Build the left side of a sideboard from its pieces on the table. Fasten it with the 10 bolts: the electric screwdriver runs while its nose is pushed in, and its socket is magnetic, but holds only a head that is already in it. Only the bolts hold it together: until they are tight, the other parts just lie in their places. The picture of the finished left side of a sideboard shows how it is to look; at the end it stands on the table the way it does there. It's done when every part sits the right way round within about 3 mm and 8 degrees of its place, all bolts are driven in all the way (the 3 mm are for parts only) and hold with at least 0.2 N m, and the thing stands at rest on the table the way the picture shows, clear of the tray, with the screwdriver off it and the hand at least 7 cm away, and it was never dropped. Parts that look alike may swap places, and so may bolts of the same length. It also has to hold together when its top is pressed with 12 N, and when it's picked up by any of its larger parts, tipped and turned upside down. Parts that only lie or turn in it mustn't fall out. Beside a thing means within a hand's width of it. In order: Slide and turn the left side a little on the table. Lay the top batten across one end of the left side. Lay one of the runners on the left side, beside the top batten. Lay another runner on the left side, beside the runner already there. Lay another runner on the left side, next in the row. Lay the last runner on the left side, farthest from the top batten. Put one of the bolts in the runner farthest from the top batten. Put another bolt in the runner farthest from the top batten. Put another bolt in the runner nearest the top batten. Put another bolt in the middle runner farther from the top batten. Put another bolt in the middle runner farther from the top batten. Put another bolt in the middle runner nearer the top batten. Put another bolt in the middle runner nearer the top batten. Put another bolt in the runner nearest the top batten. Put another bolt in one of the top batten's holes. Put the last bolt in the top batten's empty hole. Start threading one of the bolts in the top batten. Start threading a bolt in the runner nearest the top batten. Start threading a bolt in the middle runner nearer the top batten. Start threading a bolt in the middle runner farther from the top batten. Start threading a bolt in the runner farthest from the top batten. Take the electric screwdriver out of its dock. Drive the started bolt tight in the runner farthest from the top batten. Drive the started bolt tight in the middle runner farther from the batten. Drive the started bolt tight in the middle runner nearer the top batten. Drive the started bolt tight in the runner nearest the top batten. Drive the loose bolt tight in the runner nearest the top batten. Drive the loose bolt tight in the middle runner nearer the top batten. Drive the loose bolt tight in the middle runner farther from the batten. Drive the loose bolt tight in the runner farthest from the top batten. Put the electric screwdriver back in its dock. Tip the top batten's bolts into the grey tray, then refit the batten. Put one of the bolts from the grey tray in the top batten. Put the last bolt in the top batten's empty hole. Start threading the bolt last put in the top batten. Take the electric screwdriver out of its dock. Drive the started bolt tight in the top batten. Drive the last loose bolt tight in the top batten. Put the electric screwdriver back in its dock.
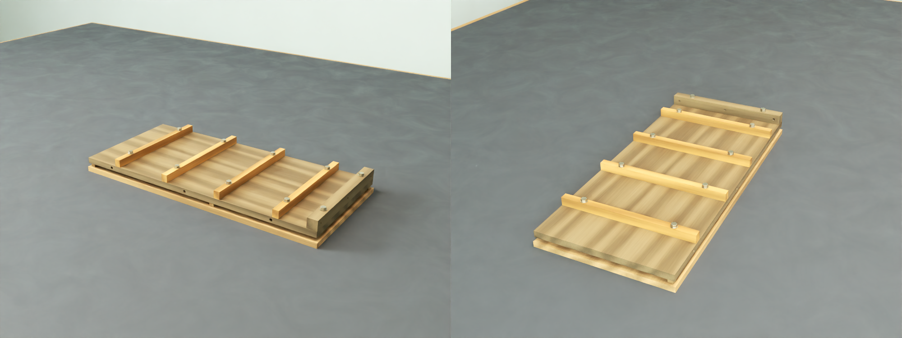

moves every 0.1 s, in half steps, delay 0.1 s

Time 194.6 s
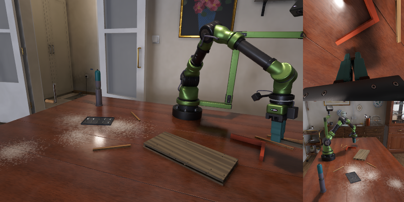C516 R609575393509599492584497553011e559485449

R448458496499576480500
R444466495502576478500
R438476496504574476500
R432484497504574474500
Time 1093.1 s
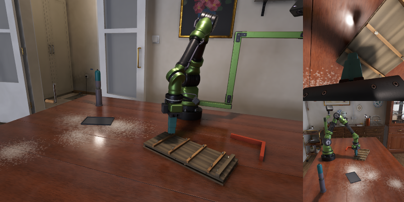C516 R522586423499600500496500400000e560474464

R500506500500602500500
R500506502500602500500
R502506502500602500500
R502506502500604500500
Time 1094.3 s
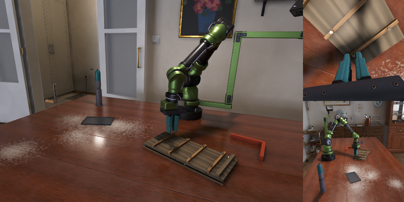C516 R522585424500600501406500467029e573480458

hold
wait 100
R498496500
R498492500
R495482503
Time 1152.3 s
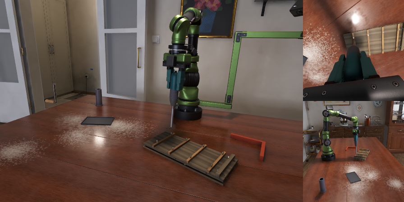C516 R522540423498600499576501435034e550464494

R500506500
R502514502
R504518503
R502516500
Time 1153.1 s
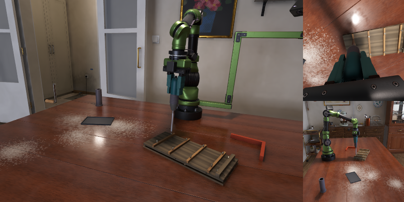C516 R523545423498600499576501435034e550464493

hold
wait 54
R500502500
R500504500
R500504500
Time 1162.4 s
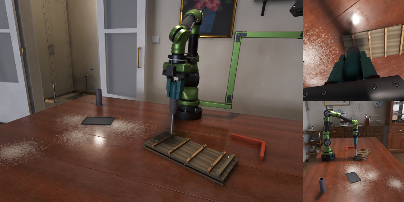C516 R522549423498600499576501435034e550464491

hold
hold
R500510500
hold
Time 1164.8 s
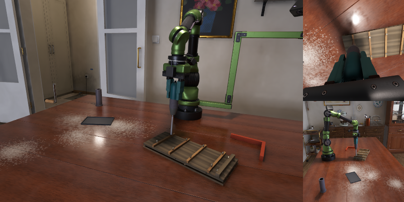C516 R522550423499600500576501435034e550464491

hold
hold
R500510500
hold
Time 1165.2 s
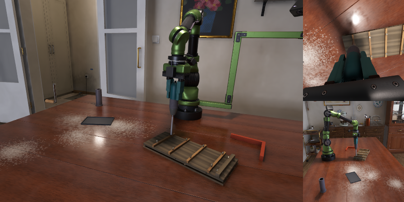C516 R522550423499600499576501435034e550464491

hold
hold
hold
hold
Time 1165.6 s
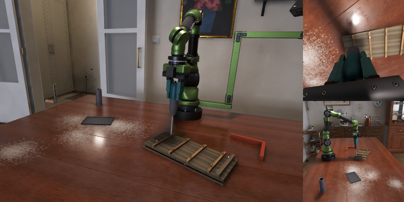C516 R522550423499600499576501435034e550464491

hold
hold
R500510500
hold
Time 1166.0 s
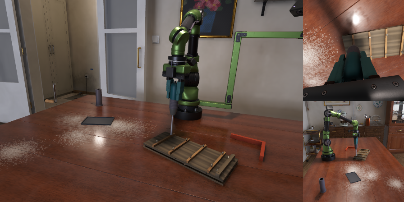C516 R522550423498600499576501435034e550464491

hold
hold
hold
Re491500503
hold
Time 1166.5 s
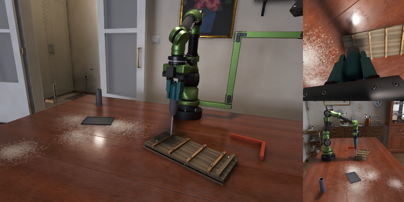C516 R522550423498600500576501435034e550464491

hold
hold
hold
hold
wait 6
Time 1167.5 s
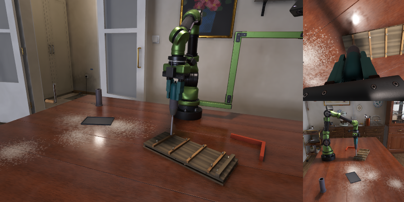C516 R522550423498600499576501435034e549464491

hold
hold
hold
hold
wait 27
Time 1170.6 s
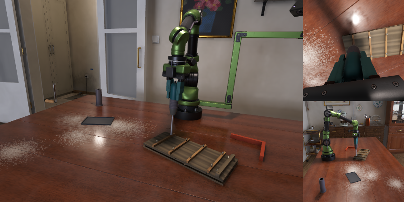C516 R522550423498600499576501435034e549464491

hold
hold
hold
hold
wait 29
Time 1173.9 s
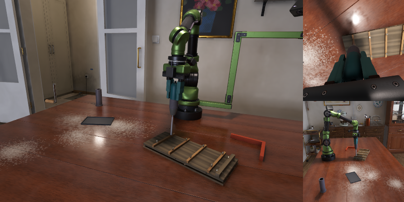C516 R522550423498600499576501435034e549464491

hold
hold
hold
hold
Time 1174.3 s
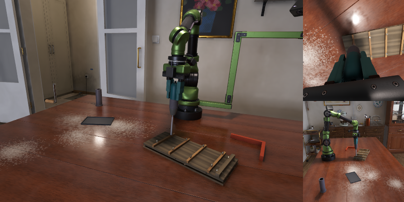C516 R522550423498600499576501435034e549464491

hold
hold
hold
hold
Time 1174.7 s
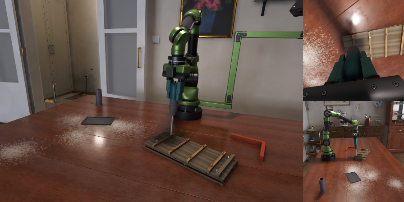C516 R522550423498600499576501435034e549464491

hold
hold
hold
hold
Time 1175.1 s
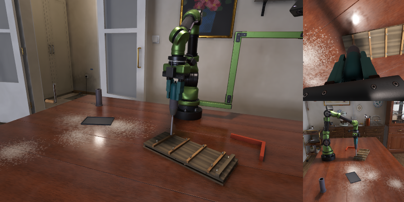C516 R522550423498600499576501435034e549464491

hold
hold
hold
hold
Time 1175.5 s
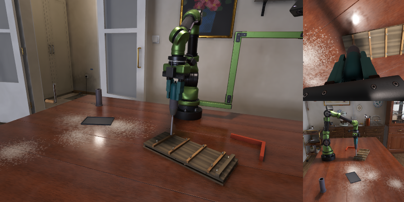C516 R522550423498600499576501435034e549464491

hold
hold
hold
hold
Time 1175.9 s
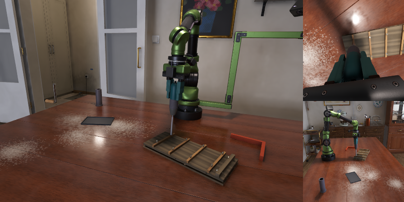C516 R522550423498600499576501435034e549464491

hold
hold
hold
hold
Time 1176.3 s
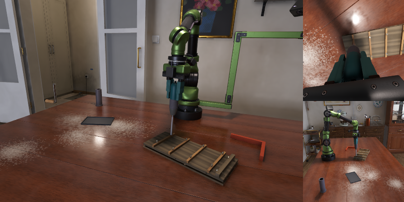C516 R522550423498600499576501435034e549464491

hold
hold
hold
hold
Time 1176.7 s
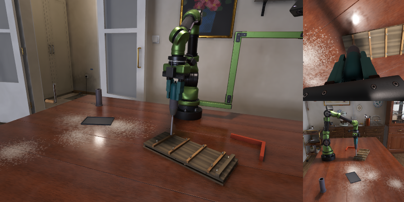C516 R522550423498600499576501435034e549464491

R502502498500500502500
R505494497501500504500
R509494491505500507500
R517500484510500512500
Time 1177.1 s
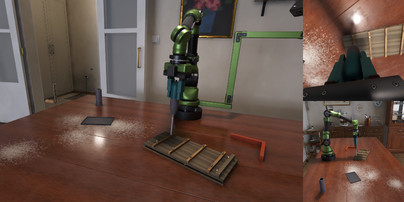C516 R523549423496600501576503435034e550464491

R521502481514500516500
R524502480513500518500
R524504478513500518500
R524504476515500519500
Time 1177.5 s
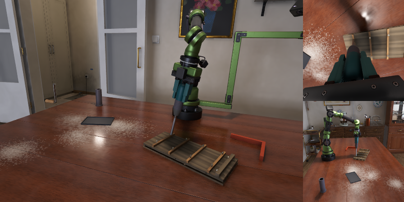C516 R529550418482597513574522436034e551466482

R522504479514500516500
R519504483508500511500
R514502488505498507500
R507500493503498505500
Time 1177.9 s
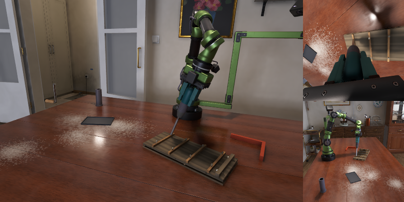C516 R533551414473594521571534439034e553469474

R503494496502500502500
R502486498
R502484500
R504484499498500498500
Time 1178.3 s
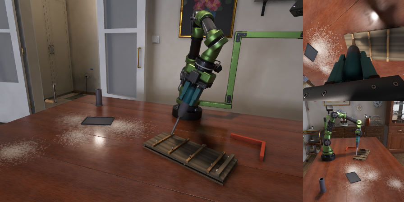C516 R533549413472593521571535439034e553469474

R507480495491500491500
R509476495484500483500
R509478495480500476500
R509482495478500474500
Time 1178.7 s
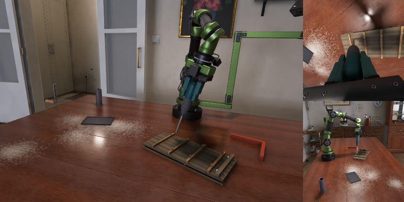C516 R535545412483598511574520436034e552467480

R507490495480498476500
R505500497483498481500
R502504498489500490500
R500504500
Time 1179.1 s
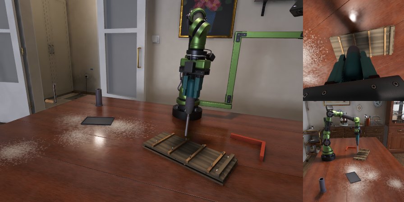C516 R536544412497600498576501435034e551465486

R500502500500500498500
hold
hold
hold
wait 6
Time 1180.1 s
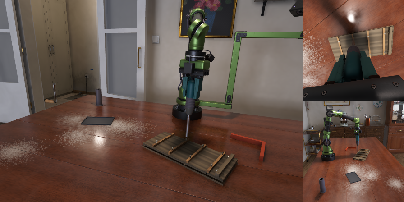C516 R536545412498600499576501435034e551465486

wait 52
R500500500
R498500502
R498502502
R498504500
R500506500
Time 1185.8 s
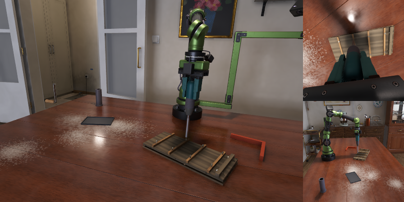C516 R536546412498600499576501435034e550465486

R500504500
R500502500
R500502500
R500504500
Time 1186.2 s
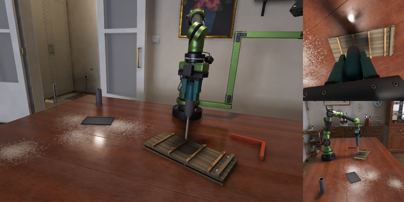C516 R536547412498600499576501435034e550465485

R500506500
R500508500
R500510500
hold
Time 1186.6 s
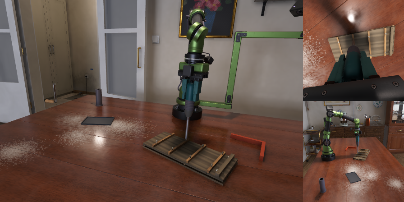C516 R536547412498600499576500435034e550465485

hold
hold
hold
hold
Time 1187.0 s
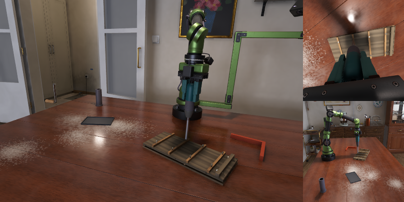C516 R536548412498600499576501435034e550465485

hold
hold
hold
hold
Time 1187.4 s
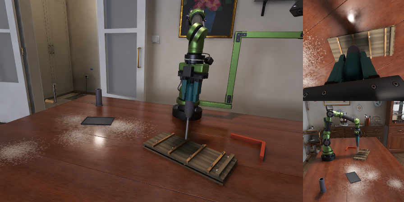C516 R536548412498600499576501435034e550465485

hold
hold
hold
R500506500
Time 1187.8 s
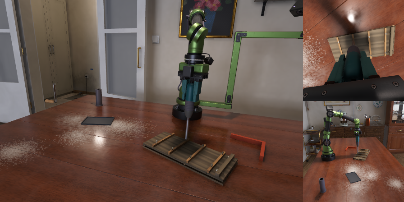C516 R536548412498600499576501435034e550465485

hold
R500508500
hold
hold
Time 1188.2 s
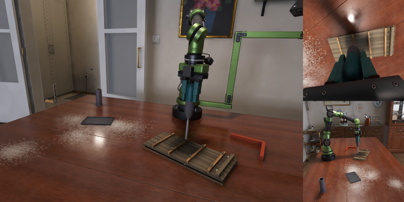C516 R536548412498600499576501435034e550465485

R500508502
hold
R500508500
R500510500
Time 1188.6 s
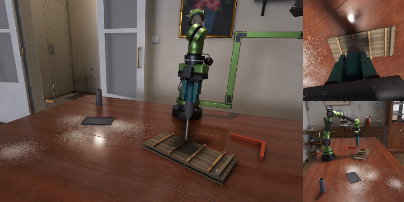C516 R536548412498600499576500435034e550465485

hold
hold
hold
R500510502
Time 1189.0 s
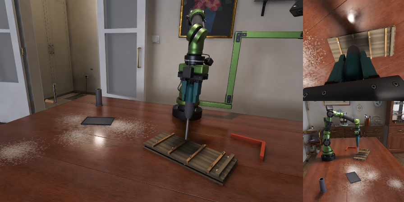C516 R536548412498600499576501435034e550465485

hold
R500510500
hold
hold
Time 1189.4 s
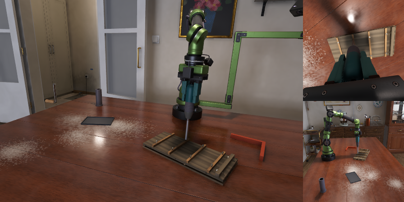C516 R536549412498600499576501435034e550466484

R502510502
hold
R500512500
hold
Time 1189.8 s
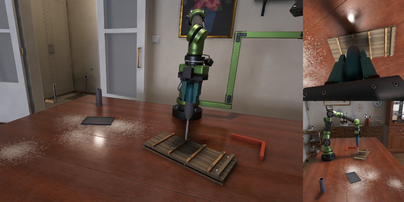C516 R536549412498600499576501435034e550465484

hold
R500510502
hold
hold
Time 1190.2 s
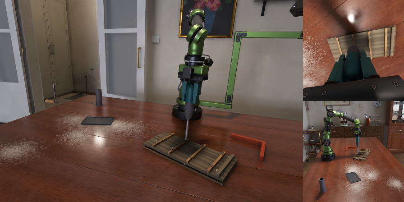C516 R536549412498600499576501435034e550465484

hold
R500510500
hold
hold
